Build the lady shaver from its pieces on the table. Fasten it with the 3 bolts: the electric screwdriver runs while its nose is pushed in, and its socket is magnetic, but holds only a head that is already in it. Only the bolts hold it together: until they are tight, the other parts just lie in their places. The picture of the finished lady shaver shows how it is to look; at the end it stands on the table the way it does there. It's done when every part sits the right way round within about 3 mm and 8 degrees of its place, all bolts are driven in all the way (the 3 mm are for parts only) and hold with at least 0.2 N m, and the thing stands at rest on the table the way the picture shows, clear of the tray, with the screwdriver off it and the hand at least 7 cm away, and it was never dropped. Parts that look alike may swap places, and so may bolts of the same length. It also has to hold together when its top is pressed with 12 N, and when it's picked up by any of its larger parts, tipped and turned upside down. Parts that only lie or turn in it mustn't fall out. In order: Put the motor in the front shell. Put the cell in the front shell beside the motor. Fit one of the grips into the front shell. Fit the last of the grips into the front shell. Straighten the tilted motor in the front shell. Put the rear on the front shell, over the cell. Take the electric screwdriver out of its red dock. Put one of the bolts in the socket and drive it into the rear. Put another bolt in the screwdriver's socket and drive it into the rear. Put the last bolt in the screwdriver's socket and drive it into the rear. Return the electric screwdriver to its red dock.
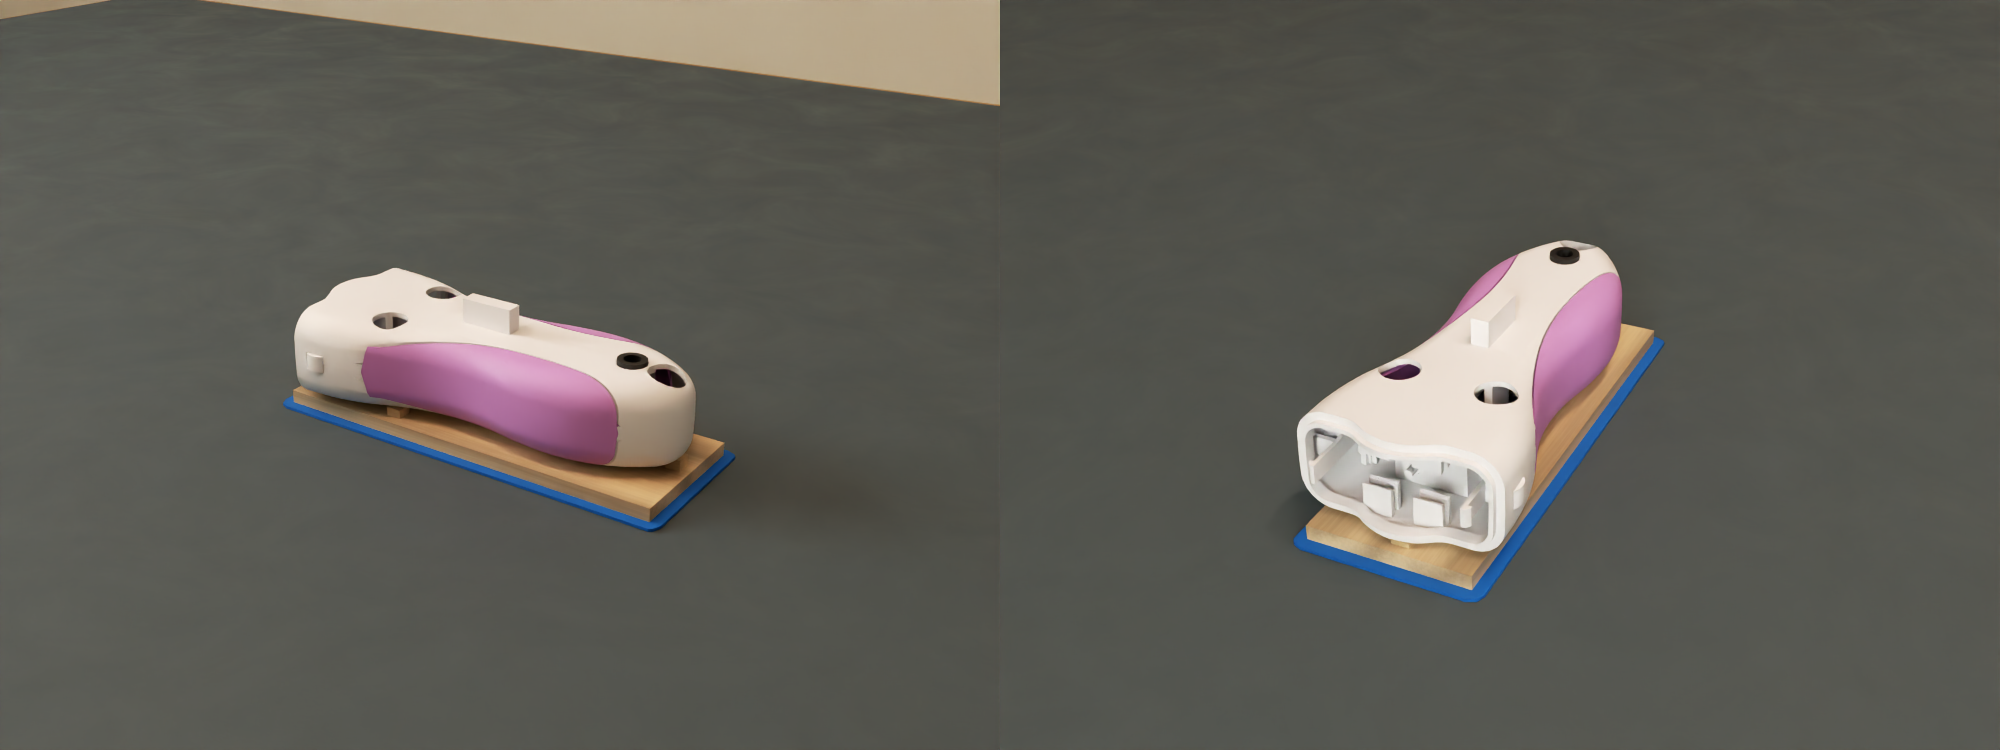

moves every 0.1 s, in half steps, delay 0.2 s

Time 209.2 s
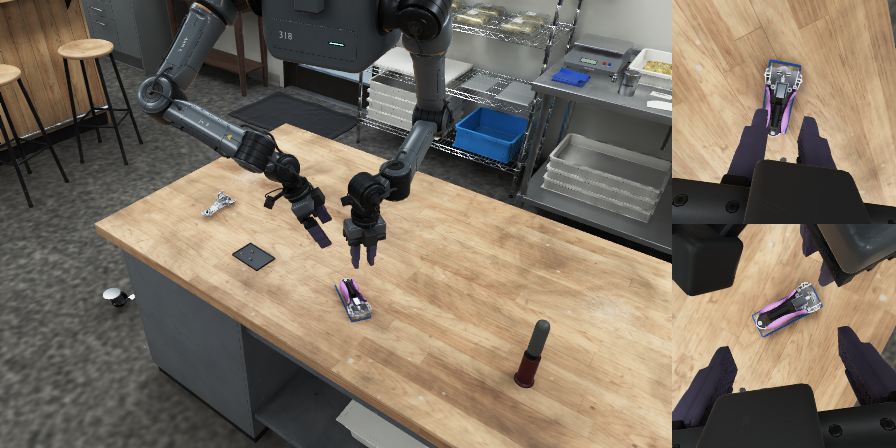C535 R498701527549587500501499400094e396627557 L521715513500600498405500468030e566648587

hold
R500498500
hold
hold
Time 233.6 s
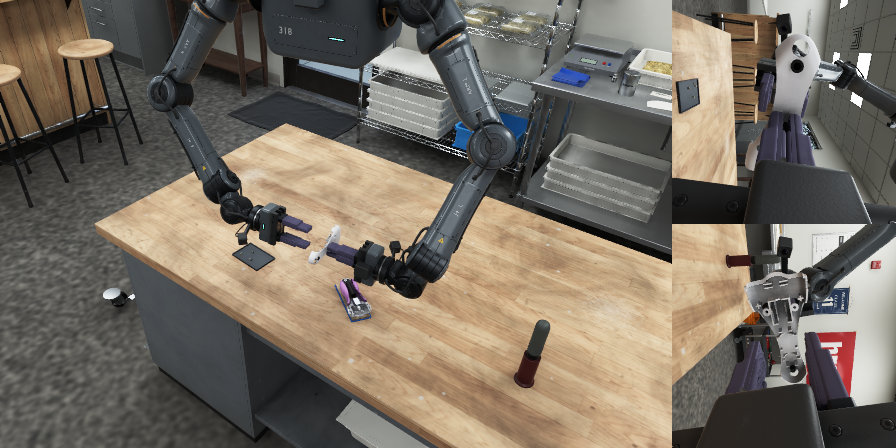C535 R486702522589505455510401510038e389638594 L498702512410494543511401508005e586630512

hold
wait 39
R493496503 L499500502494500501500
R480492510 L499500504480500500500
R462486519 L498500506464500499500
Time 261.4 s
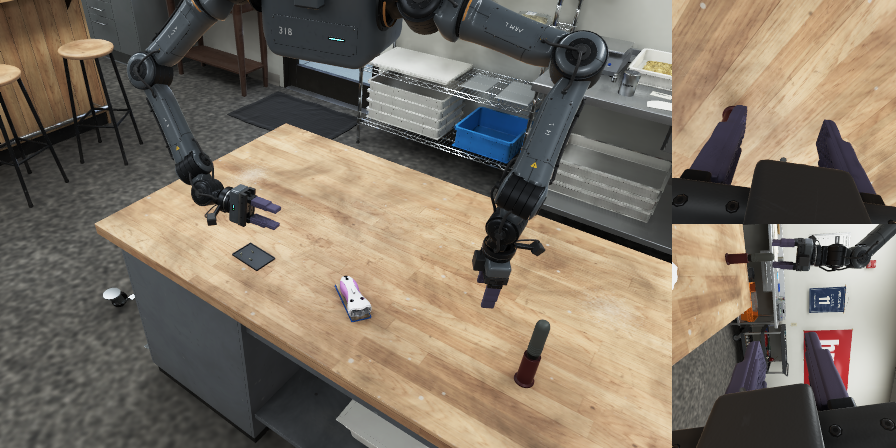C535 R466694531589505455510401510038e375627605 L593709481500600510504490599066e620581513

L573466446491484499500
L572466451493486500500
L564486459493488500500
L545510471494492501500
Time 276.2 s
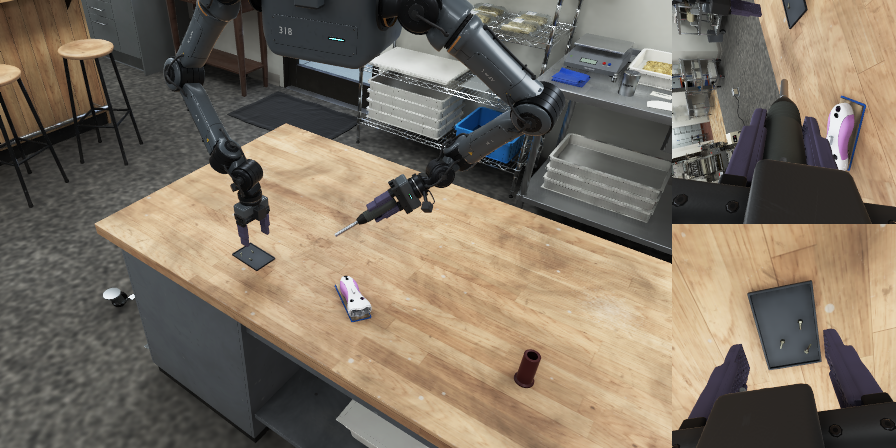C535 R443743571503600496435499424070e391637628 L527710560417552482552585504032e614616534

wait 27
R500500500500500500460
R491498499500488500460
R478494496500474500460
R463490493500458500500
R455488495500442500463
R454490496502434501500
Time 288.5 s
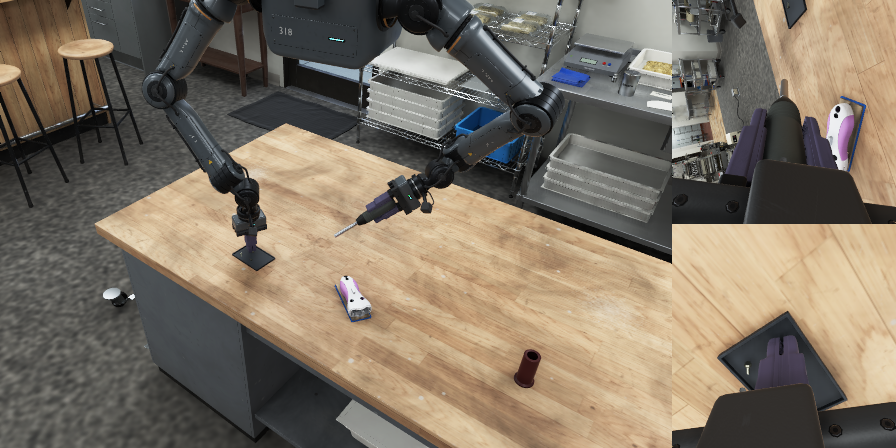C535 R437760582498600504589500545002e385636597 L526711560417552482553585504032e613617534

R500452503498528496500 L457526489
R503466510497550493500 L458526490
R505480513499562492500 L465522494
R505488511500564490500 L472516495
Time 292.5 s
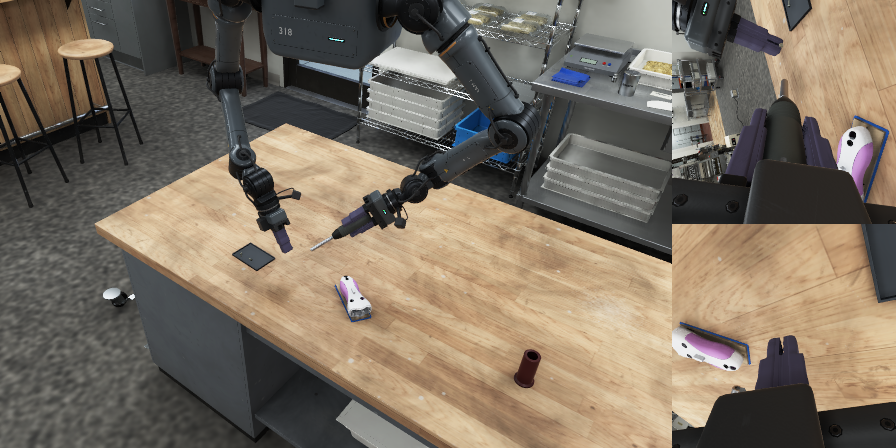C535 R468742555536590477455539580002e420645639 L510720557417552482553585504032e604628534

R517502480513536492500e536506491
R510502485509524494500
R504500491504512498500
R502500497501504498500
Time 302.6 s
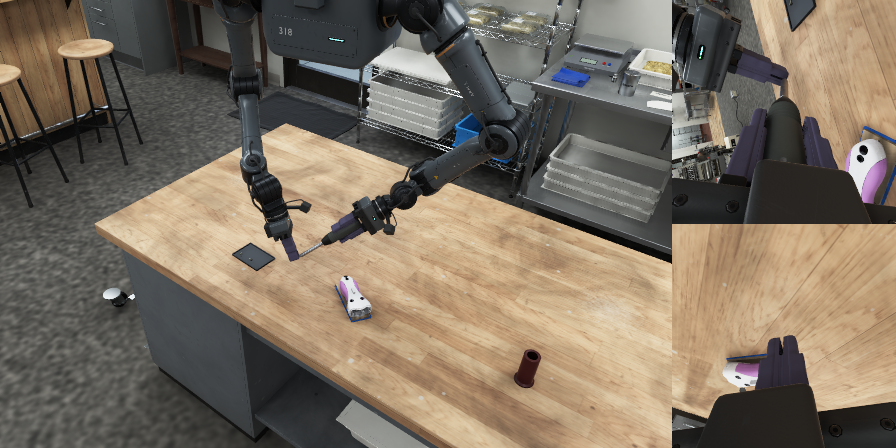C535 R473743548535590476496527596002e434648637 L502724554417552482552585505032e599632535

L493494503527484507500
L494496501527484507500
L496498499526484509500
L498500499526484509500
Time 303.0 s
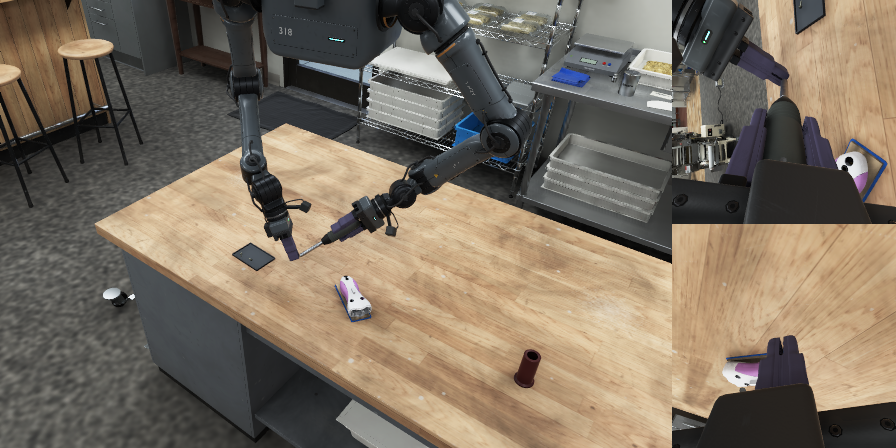C535 R473742548535590476496527596002e434648637 L502724555417553482548584526032e600632536

L498500499526484509500
L498500499526484509500
L497498498527482507500
L496498499527482507500
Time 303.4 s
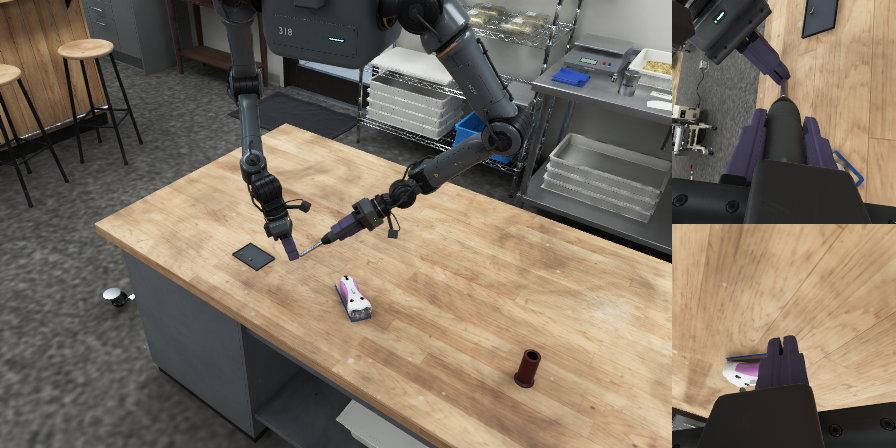C535 R473742548535590476496527596002e434648637 L502724555417553482539578548032e601632537

L497498498526484509500e497502500
L497498498526484509500
L500496497527484507500
L500498497527484507500
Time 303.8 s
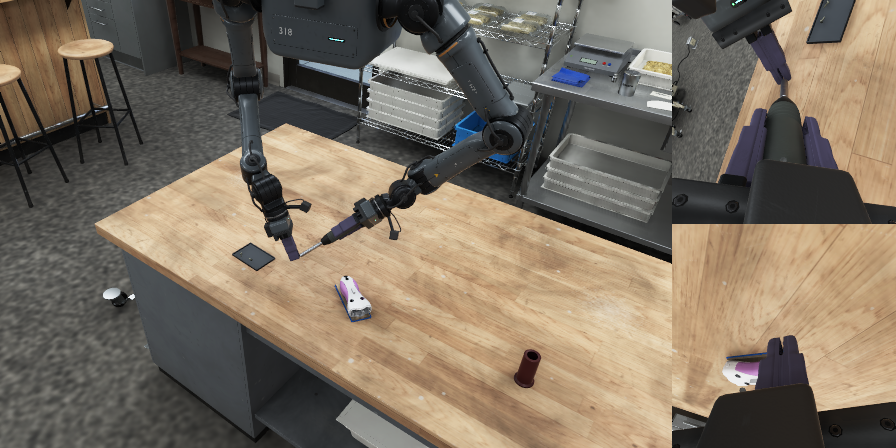C535 R474742548535590476496527596002e434648637 L502724555417552482528568568032e601632538

L498500499524482507500
L498498499524482507500
L497498500524482507500
L498498499524484507500
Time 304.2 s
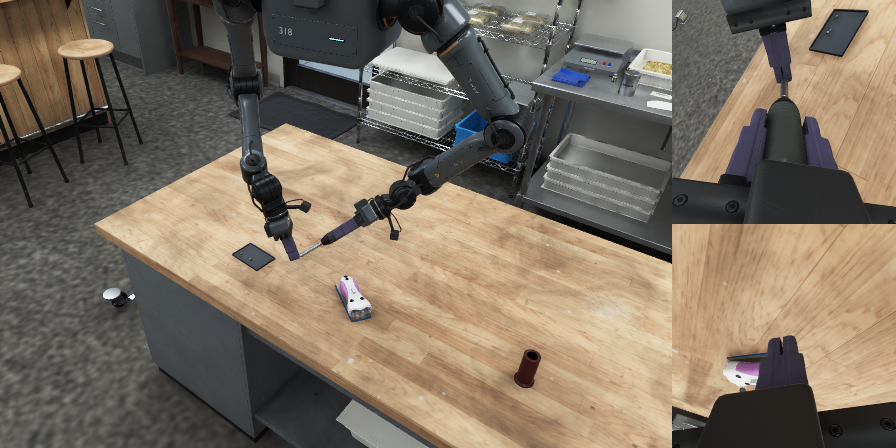C535 R473742548535590476496527596001e434648637 L502724554417553483516553583032e602631539

L498500499526484509500
L498500499526482509500
L500498500525482506500
L498498499525484506500
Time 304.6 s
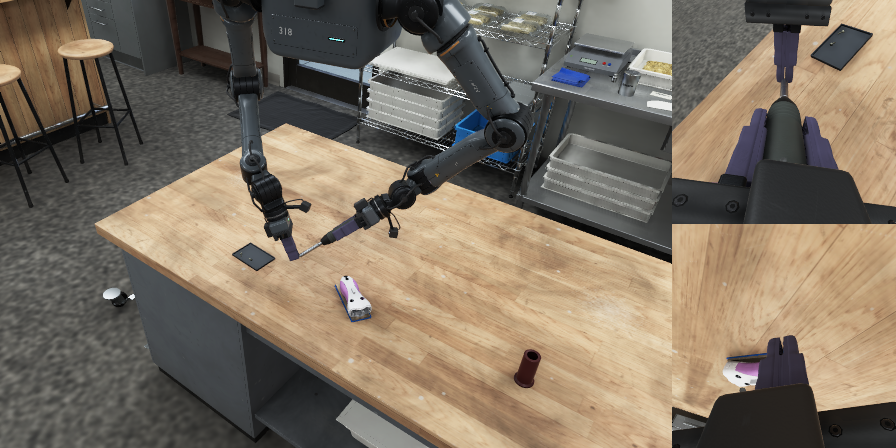C535 R473742548535590476496527596002e434648637 L502724554416552483503535593032e603631541

L500498497523484506500
L498498499514490505500
hold
L498498499
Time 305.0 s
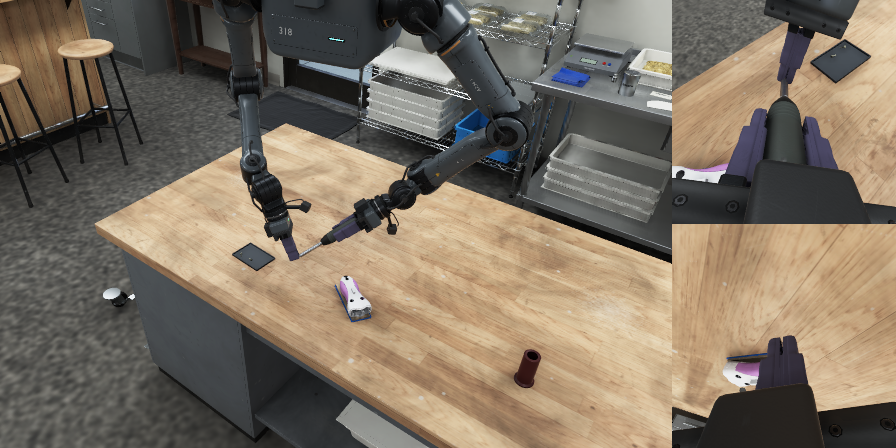C535 R473742548535590476496527596001e434648637 L502724554417552482490517598032e603631542

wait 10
R500502500500500500514
R500502500500500500510
hold
hold
hold
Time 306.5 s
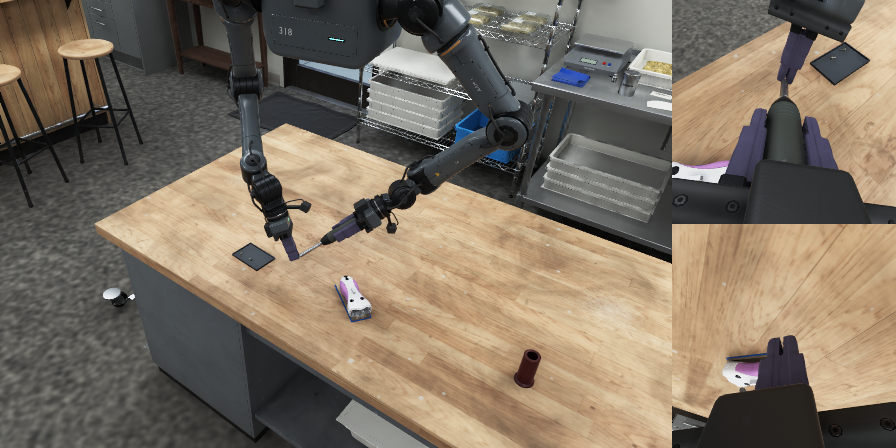C535 R473743548535590476496527596002e434648637 L502724554417552483489514598032e603631542

hold
R501500498
hold
hold
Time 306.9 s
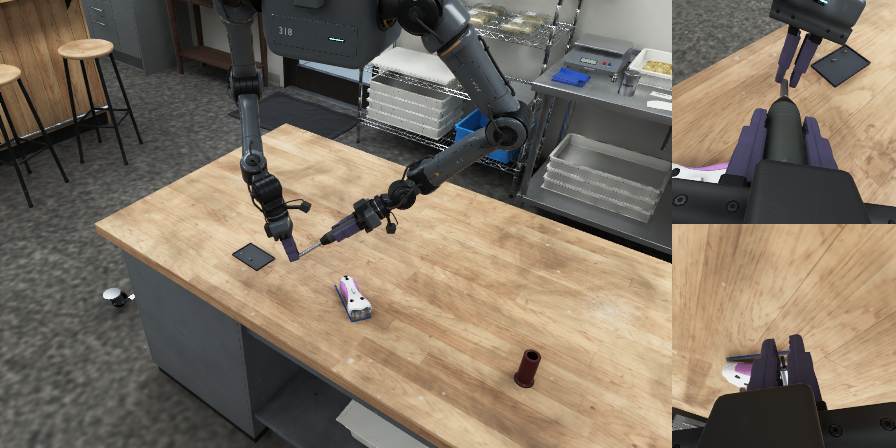C535 R473743548535590476496527596012e434648637 L501724554416552482488515598032e603631543

hold
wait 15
R496502499 L506494502
R488504499 L516488502
R484506498 L526482504
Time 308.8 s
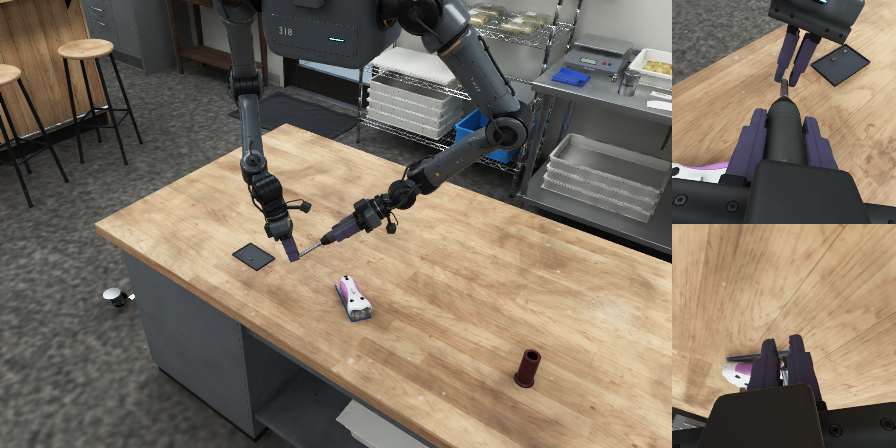C535 R474743548535590476496527596012e434648637 L502724554416552482488515598032e603631543

R483508496 L533480506
R489504492498498499488 L540476499500500497500
R501498491496496499500 L546470481500502493500
R524490487490494500500 L544470455500504486500
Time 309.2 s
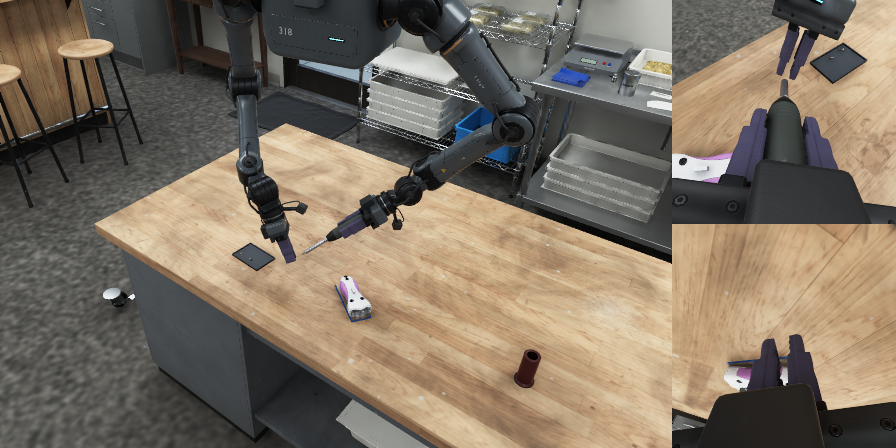C535 R470744548535590476496527596012e433648636 L507721555416552482488515598032e607627542

R552480486487492501500 L539474432501506478500
R572474482483490500500 L533476420501508474500
R583470476479488502500 L531474416502510470500
R585464477476486503500e514500498 L528474417501510464500
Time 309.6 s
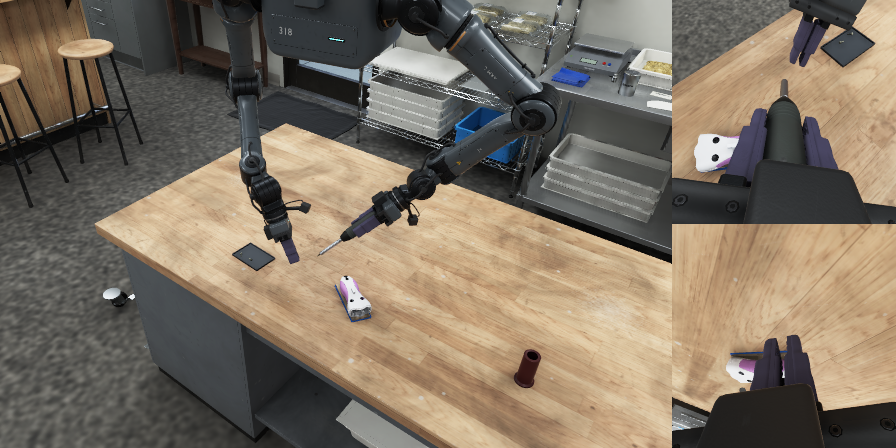C535 R476742545537589472492533594000e434648636 L516715547423561485493515599032e615616534

R586458480473484500500 L524472419503512458500
R578460484468482499500 L517474428504512454500
R570462484463478500500 L511480439503514451500
R558466488460478501500 L507484453503514451500e464512447
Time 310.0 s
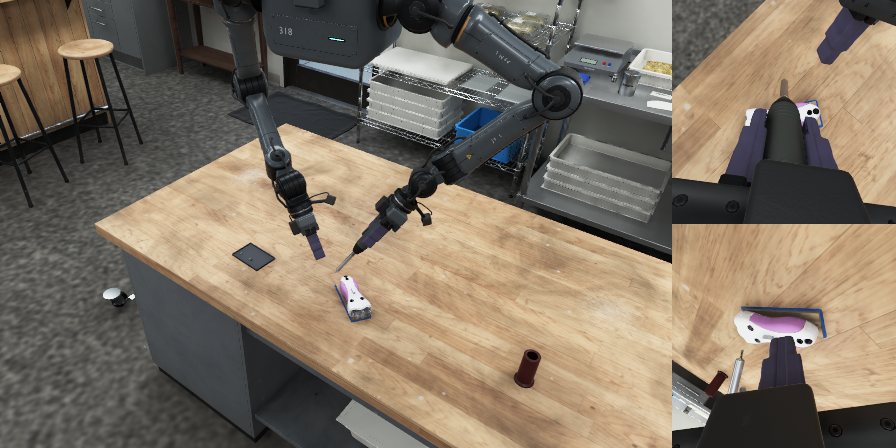C535 R494734540540583460482550585000e437648636 L523710528442581492505513599032e618601522

R530476492463478500500 L497490473503512455500
R508486499467480501500 L489494495502512460500
R499494502470482501500 L485500507501510464500
R504512498476484500500 L487516508502508470500
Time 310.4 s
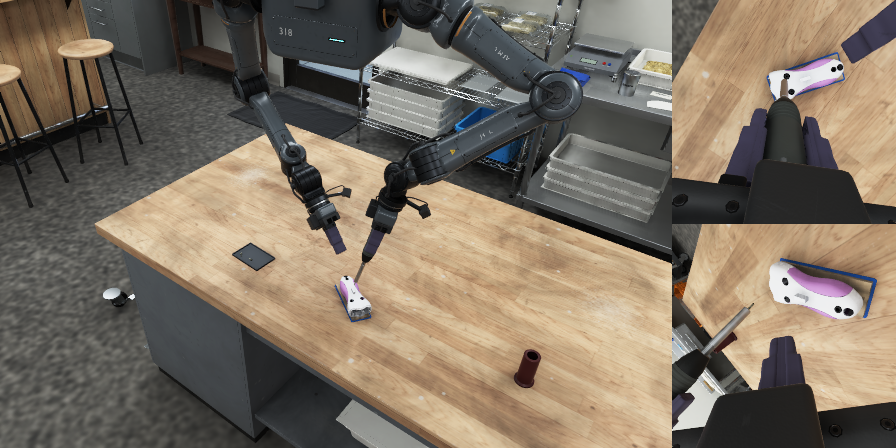C535 R507727537548569446469571563000e436648636 L525706518475597498519507598032e611603511

R504530491483488500500 L487532508502506477500
R509532487491494499500 L490542507
R513528489 L495546507501502496500
R511516495 L502542504
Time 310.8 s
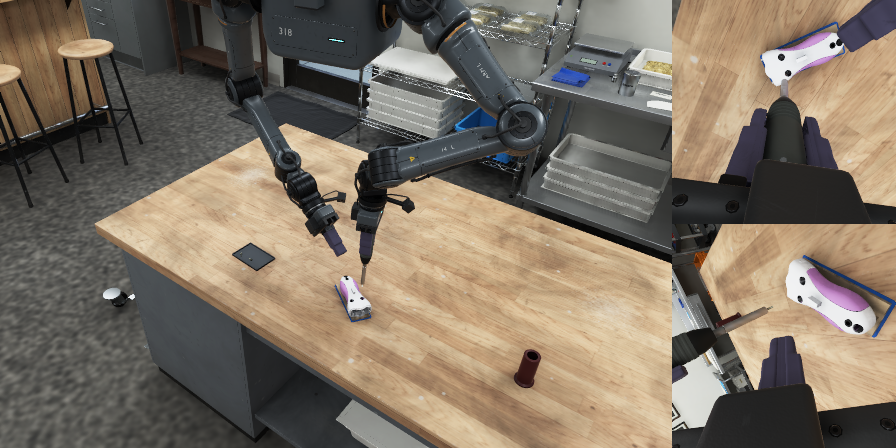C535 R507729536554559440462581545000e432649633 L522709519498600500526501597032e595617505

L500532503
L499518502e496500499
L499504502
R501500498
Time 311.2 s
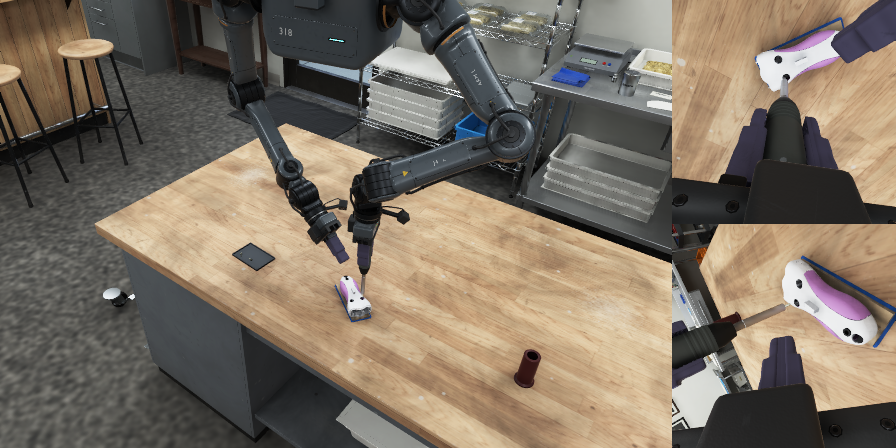C535 R509733535555558439462582543000e434650630 L522718520500600500527500596032e592621506

hold
hold
hold
hold
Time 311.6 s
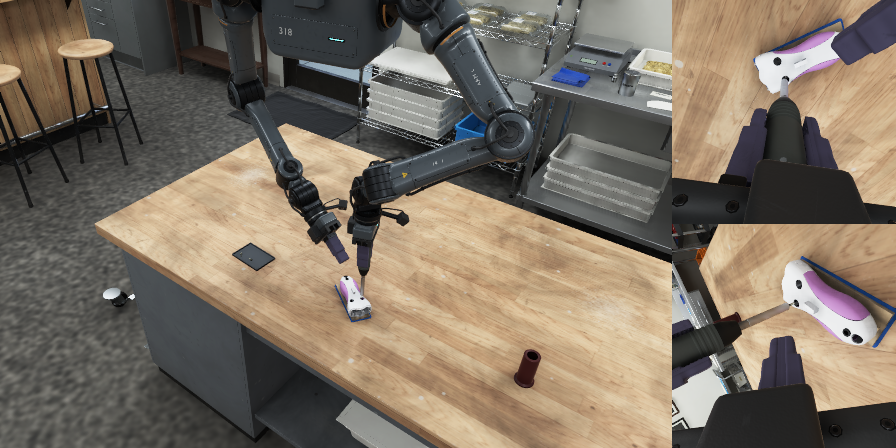C535 R509733535555558439462582544000e434650629 L522719520500600500527500596032e592620506

hold
hold
hold
hold
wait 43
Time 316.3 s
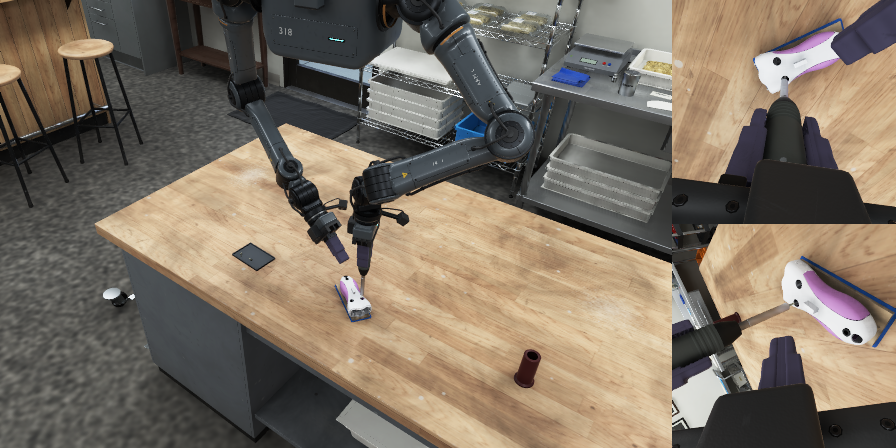C535 R509733535555558439462582544000e434650629 L522719520500600500527500596032e592620506

hold
hold
hold
hold
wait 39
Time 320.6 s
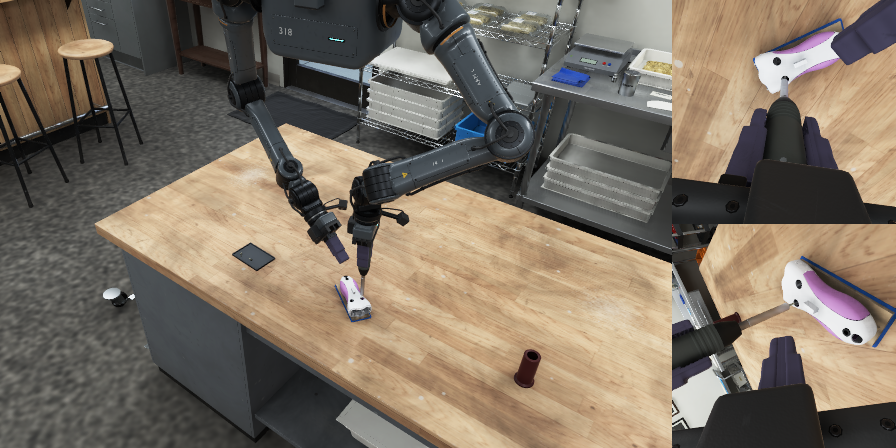C535 R509733535555558439462582544000e434650629 L522719520500600500527500596032e592620506

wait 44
R502504497 L501502498
R507514490 L503510500
R512524487 L504516501
R517528483 L502512501
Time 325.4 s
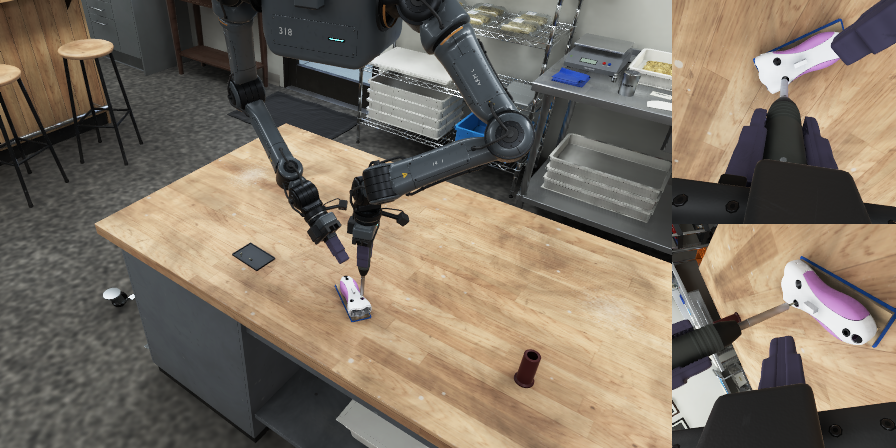C535 R509733535555558439462582544000e435650629 L522719520500600500527500596032e592620506

R516528482500502500500 L500506500
R514528478 L498504499
R514528480 L500502500
R509522484 L502502501
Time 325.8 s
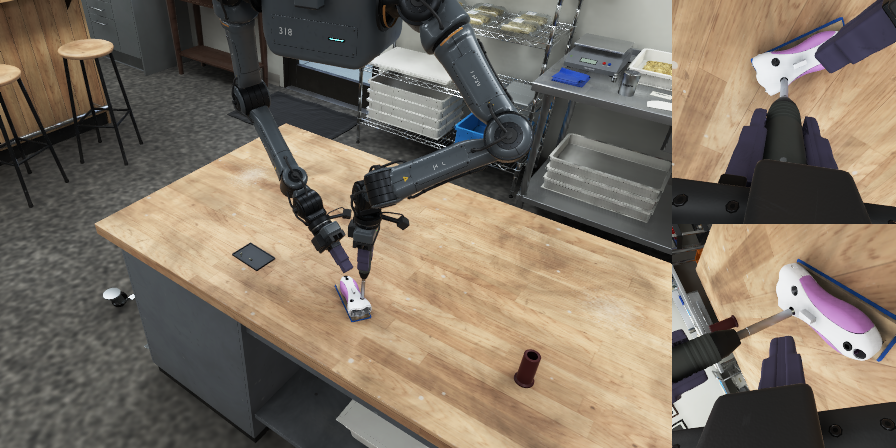C535 R512739531554558439462582544000e439652623 L522722520500600500527500596032e592621506

R507518490
R506518492 L500502500
R507514493
R506512495 L500502500
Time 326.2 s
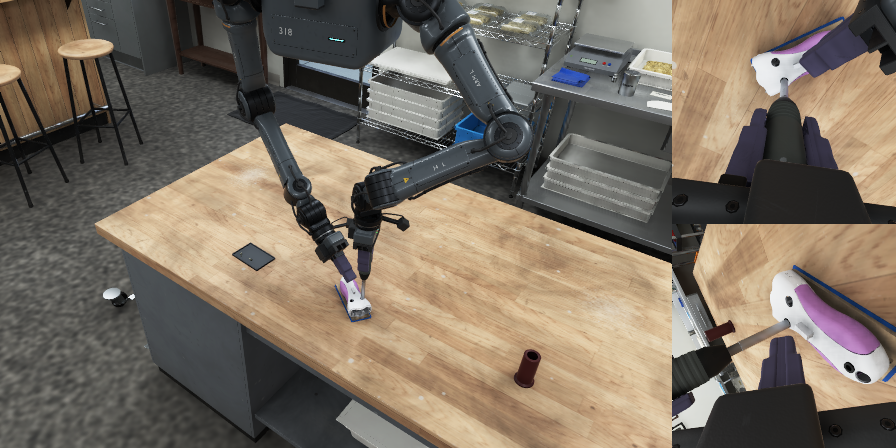C535 R515744528554558439462582544000e444652616 L522723520500600500527500596032e592621507

R503512495
R502510497 L500500500
R501508498 L498500499
R500506500
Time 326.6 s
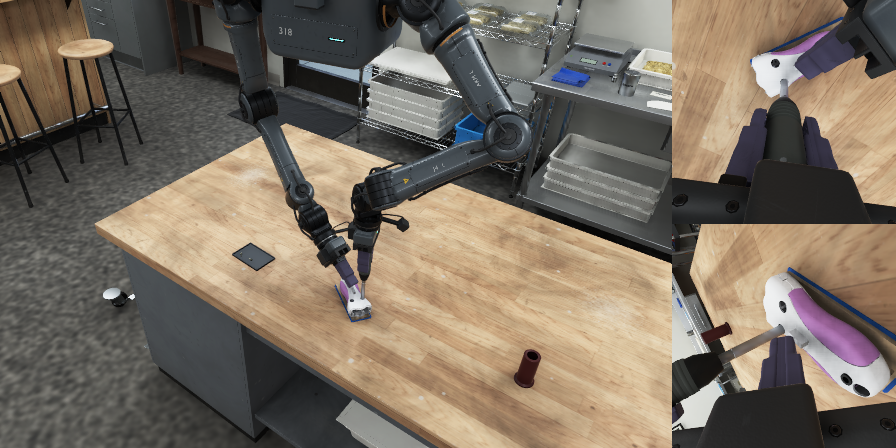C535 R516747526554558439462582544000e446652612 L522724520500600500527500596032e591622507

R500504500
hold
hold
hold
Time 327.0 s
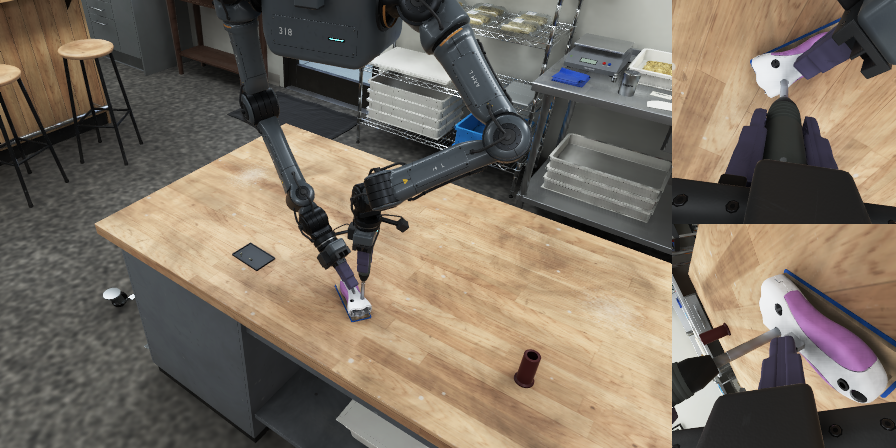C535 R516749526554558439462582544000e447652610 L522724520500600500527500596032e591622507

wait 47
L500500500
L500502500
L500504500
L500504500
L500504500
L500504500
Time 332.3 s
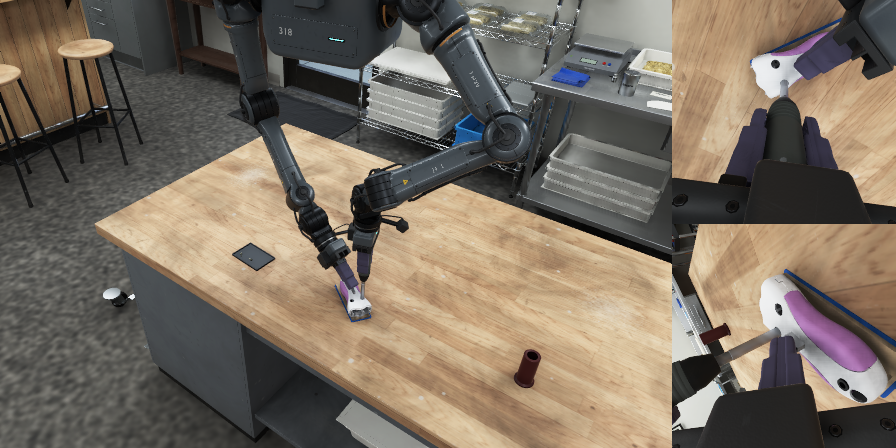C535 R516749526554558439462582544000e447652610 L522725520500600500527500596032e591622507

L500504500
L500504500
L502504501
hold
L500504500
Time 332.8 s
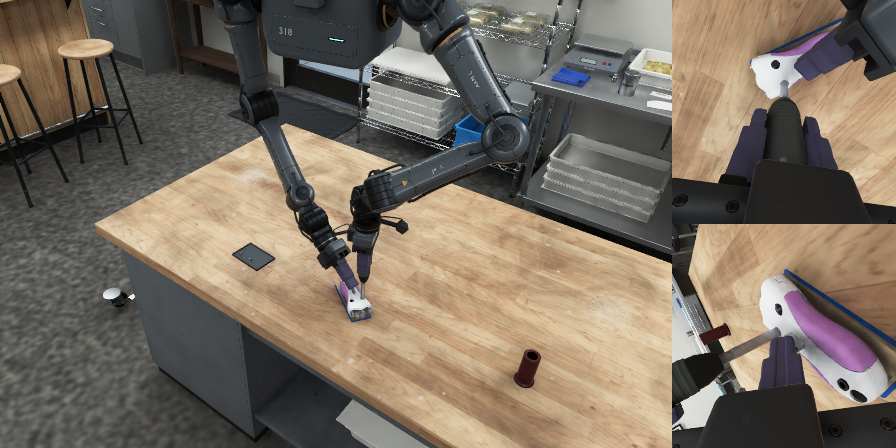C535 R516749526554558439462582544000e447652610 L522726520500600500527500596032e591622507

L500506500
hold
hold
hold
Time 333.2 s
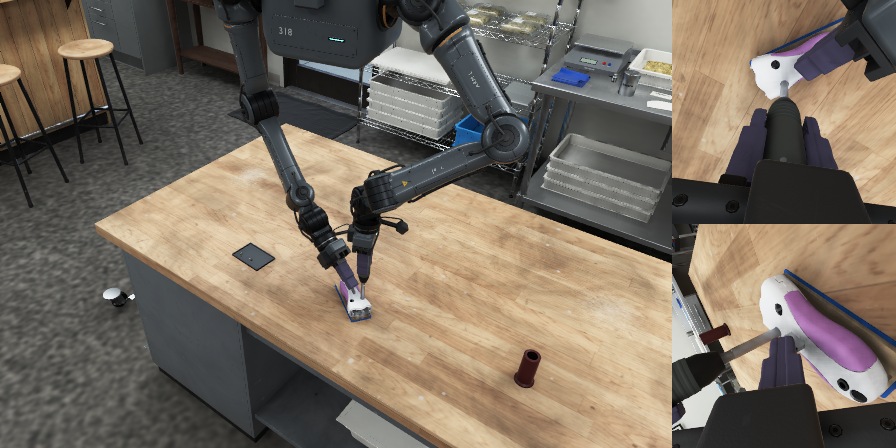C535 R516749526554558439462582544000e447652610 L522726520500600500527500596032e591622507

L500506500
hold
L500506500
hold
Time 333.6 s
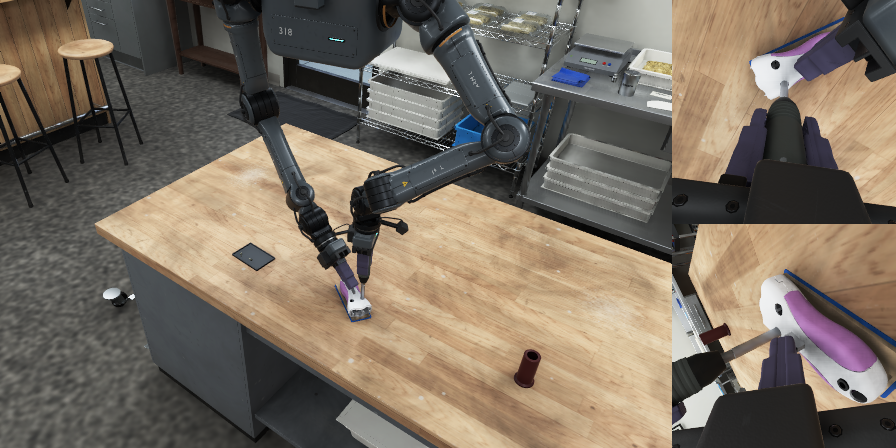C535 R516749526554558439462582544000e447652610 L522726520500600500527500596032e591622507

L500506500
L499506502
L499506502
hold
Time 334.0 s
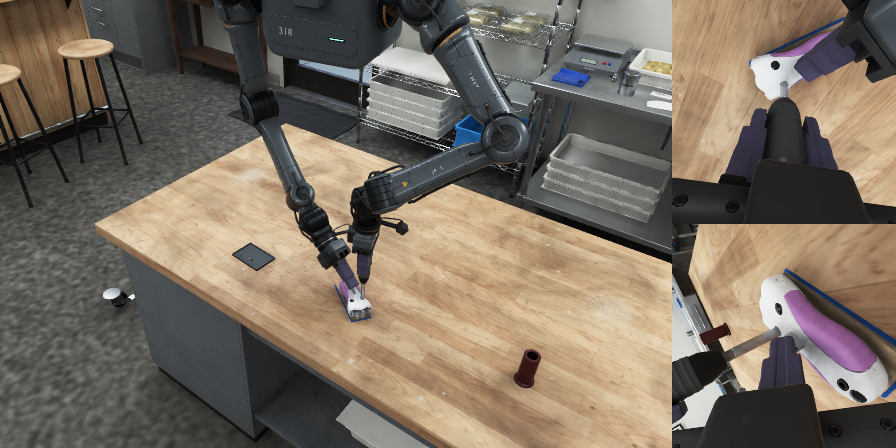C535 R516749526554558439462582544000e447652610 L522726520500600500527500596032e591623507

L500506500
hold
L502506501
hold
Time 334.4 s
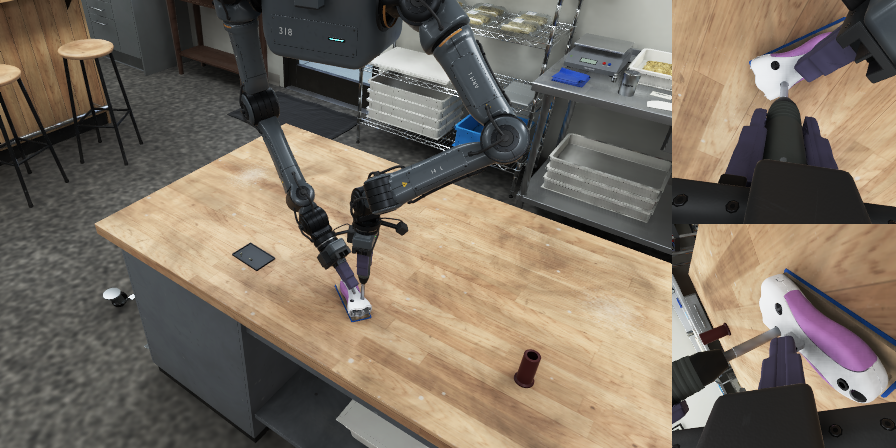C535 R516749526554558439462582544000e447652610 L522727520500600500527500596032e590623507

L500506500
hold
hold
hold
